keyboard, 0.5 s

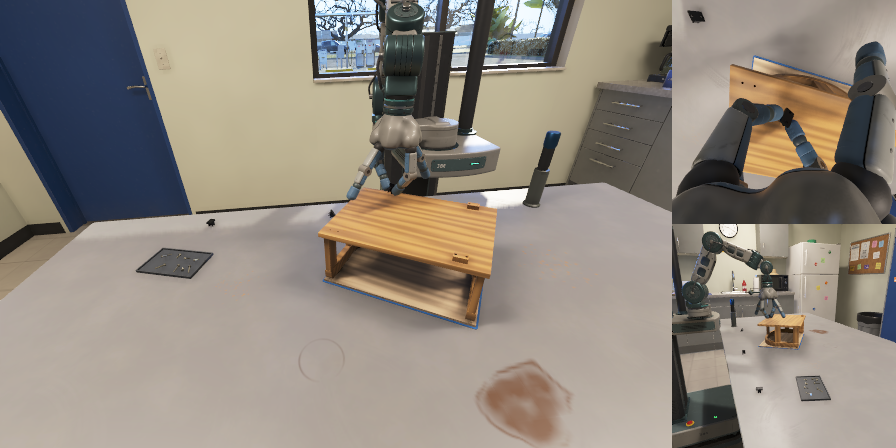R 117 282 644, -3 100 -2, 56 0 -83, 11, tips 0 -15 157, 112 0 148, 0 15 157, -113 0 147. Base. Camera 448, -2 51 86, 100 4 0

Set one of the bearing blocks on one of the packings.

> d2 r5 w2 k12 j17 x11 ring 3 0 1
